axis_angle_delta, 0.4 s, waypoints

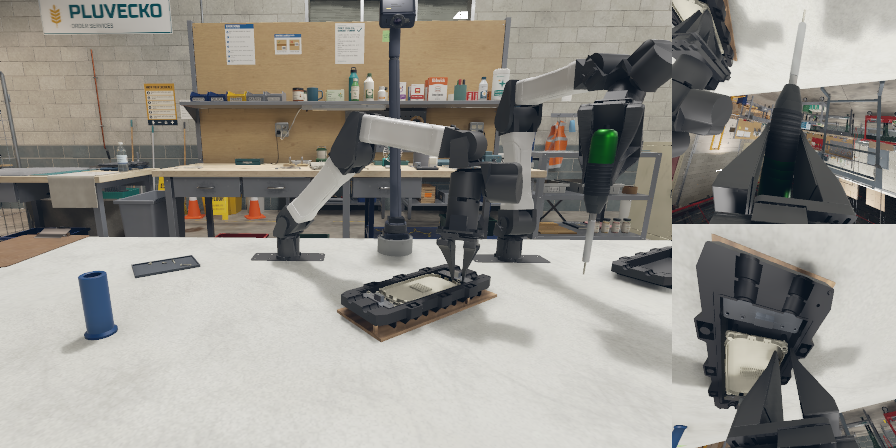R 333 81 54, 23 -11 -97, 42 91 0, 17. L 405 274 253, 60 -56 -57, 68 73 0, 35. Camera 1019 -143 312, -97 -3 -22, -3 100 0

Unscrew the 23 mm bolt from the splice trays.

right position: 0.2 0.1 -0.2; rotation: 0.01 -0.03 -1.00 11.4
left position: 0.0 0.0 0.0; gripper: 2.5
